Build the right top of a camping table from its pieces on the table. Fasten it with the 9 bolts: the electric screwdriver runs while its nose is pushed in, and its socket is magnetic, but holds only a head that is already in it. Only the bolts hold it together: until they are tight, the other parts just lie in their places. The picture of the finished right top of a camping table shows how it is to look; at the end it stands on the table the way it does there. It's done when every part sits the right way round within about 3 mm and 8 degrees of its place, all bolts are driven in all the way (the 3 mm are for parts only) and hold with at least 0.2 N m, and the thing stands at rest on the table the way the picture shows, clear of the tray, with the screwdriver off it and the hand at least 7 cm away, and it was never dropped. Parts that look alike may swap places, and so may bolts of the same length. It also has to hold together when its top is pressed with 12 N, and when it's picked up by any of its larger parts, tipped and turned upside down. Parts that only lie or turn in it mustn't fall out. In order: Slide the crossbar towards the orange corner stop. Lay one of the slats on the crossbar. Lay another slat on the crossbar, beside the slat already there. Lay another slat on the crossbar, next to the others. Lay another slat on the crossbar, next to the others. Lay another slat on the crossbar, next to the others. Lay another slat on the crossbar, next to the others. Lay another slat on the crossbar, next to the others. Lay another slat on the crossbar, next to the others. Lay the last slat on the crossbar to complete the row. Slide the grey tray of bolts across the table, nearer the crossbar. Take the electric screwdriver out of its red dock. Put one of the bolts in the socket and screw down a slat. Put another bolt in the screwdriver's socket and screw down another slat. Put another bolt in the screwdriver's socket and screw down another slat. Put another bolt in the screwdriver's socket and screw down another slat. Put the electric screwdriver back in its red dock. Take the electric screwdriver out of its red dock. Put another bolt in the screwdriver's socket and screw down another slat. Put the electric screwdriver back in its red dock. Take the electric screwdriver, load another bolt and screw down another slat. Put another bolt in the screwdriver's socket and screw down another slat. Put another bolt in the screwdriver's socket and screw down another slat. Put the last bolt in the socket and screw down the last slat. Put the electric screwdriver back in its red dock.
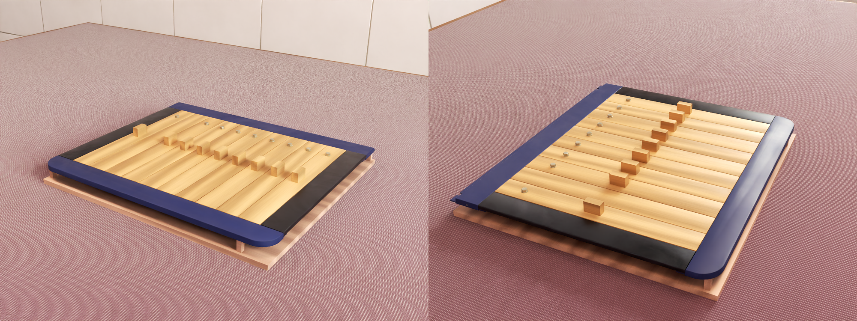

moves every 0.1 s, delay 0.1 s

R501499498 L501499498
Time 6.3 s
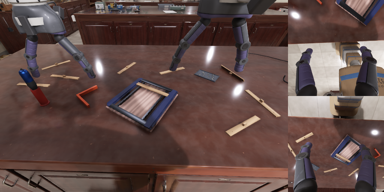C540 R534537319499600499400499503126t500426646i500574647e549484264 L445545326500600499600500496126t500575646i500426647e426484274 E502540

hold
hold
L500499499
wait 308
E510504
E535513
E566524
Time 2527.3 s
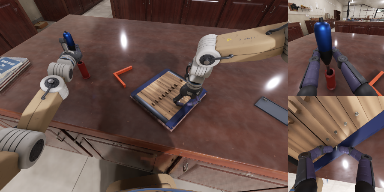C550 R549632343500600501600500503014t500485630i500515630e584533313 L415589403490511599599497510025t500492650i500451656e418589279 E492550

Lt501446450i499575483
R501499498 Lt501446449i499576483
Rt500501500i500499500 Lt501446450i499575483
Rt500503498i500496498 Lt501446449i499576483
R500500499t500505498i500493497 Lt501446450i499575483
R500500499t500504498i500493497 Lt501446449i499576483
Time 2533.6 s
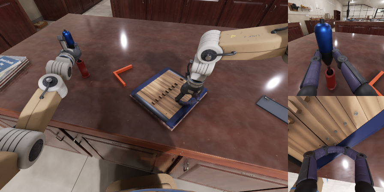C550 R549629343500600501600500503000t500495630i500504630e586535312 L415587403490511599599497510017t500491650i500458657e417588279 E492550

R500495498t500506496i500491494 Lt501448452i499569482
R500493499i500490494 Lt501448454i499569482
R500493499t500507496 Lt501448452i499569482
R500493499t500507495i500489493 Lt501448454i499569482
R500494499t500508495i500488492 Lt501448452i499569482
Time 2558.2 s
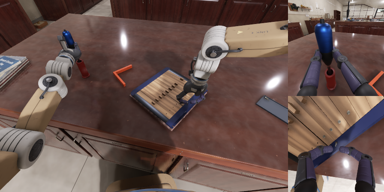C550 R552626342501600501600499500015t500484630i500515630e589533311 L415587403490511599599497510017t500492650i500458657e417588279 E492550

Lt501448453i499568482
Lt501448454i499568482
Lt501448453i499569482
Lt501448454i499569482
Lt501448453i499568482
Lt501448454i499568482
Lt501448453i499568482
Lt501448454i499569482
Lt501448453i499569482
Lt501448454i499568482
Lt501448453i499568482
Lt501448454i499568482
Lt501448453i499569482
Lt501448454i499569482
Lt501448453i499568482
Lt501448454i499568482
Lt501448453i499568482
Lt501448454i499569482
Lt501448453i499569482
Lt501448454i499568482
Lt501448453i499568482
Lt501448454i499568482
Lt501448453i499569482
Lt501448454i499569482
Lt501448453i499568482
Lt501448454i499568482
Lt501448453i499568482
Lt501448454i499569482
Lt501448453i499569482
Lt501448454i499568482
Lt501448453i499568482
Lt501448455i499568482
Lt501448453i499569482
Lt501448455i499568482
Lt501448453i499568482
Lt501448454i499568482
Lt501448453i499568482
Lt501448454i499568482
Lt501448453i499568482
Lt501448454i499568482
Lt501448453i499568482
Lt501448454i499568482
Lt501448453i499568482
Lt501448454i499568482
Lt501448453i499568482
Lt501448454i499568482
Lt501448453i499568482
Lt501448454i499568482
Lt501448453i499568482
Lt501448454i499568482
Lt501448453i499568482
Lt501448454i499568482
Lt501448453i499568482
Lt501448454i499568482
Lt501448453i499568482
Lt501448454i499568482
Lt501448453i499568482
Lt501448454i499568482
Lt501448453i499568482
R500499499500501500500 Lt501448454i499568482
R500500499500504500500 Lt501448453i499568482
R500501500500508500500t500501500i500499500 Lt501448454i499568482
R500501500500512500500 Lt501448453i499568482
R500502500500513500500 Lt501448454i499568482
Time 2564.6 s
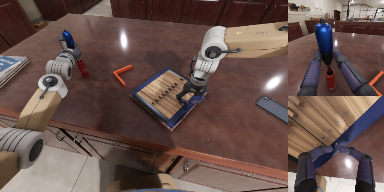C550 R552627343501600501600499492014t500485630i500515630e589533311 L415587403490511599599497510017t500492650i500458657e417588279 E492550

R500501500500510500500 Lt501448453i499568482
R500500500500507501500 Lt501448454i499568482
Lt501448453i499568482
Lt501448454i499568482
R500499498 Lt501448453i499568482
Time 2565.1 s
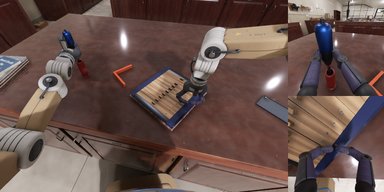C550 R552628343500600501598500478013t500485630i500514630e589535312 L415587403490511599599497510017t500492650i500458657e417588279 E492550

Lt501448454i499568482
Lt501448453i499568482
R500498499501500499500 Lt501448454i499568482
Lt501448453i499568482
R500499498 Lt501448454i499568482
Lt501448453i499568482
R501501499 Lt501448454i499568482
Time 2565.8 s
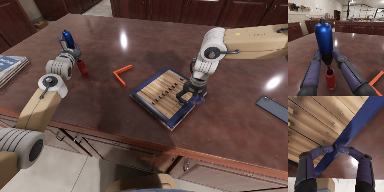C550 R552628343501600502598499479013t500485630i500514630e589535312 L415587403490511599599497510017t500492650i500458657e417588279 E492550

R500502499 Lt501448453i499568482
R500502499 Lt501448454i499568482
R500501499 Lt501448453i499568482
R500501498 Lt501448454i499568482
Lt501448453i499568482
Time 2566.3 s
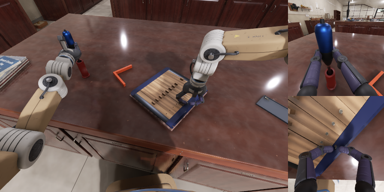C550 R552630343501600502598499478013t500485630i500514630e589536312 L415587403490511599599497510017t500491650i500458657e417588279 E492550

R500500499 Lt501448454i499568482
R500500499 Lt501448453i499568482
Lt501448454i499568482
R500498499 Lt501448453i499568482
Lt501448454i499568482
Lt501448453i499568482
R500499498 Lt501448454i499568482
Lt501448453i499568482
Lt501448454i499568482
Lt501448453i499568482
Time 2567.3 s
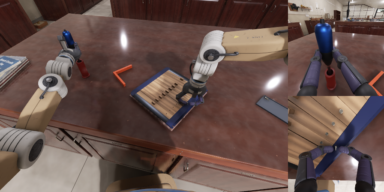C550 R552630343501600502598499478012t500485630i500514630e589536312 L415587403490511599599497510017t500492650i500458657e417588279 E492550

Lt501448454i499568482
Lt501448453i499568482
Lt501448454i499568482
Lt501448453i499568482
Lt501448454i499568482
Rt500502499i500497499 Lt501448452i499568482
R500500498t500504498i500494497 Lt501448454i499568482
Ri500493497 Lt501448452i499568482
R500499499i500497499 Lt501448454i499569482
Rt500502499i500497499 Lt501448453i499569482
Rt500503500i500497500 Lt501448454i499569482
R500499498 Lt501448453i499568482
